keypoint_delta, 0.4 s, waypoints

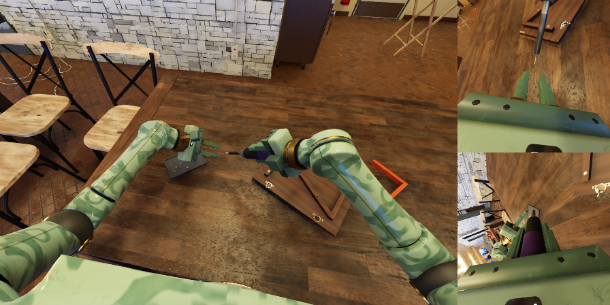R 80 420 318, -53 67 52, 53 74 -42, 32. L -48 522 406, 75 63 21, -23 54 -81, 20. Base. Camera 1395, 0 79 61, 100 0 0

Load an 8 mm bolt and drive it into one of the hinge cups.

R567448505529547475524520471 L487497519458531502473541474 B500500500
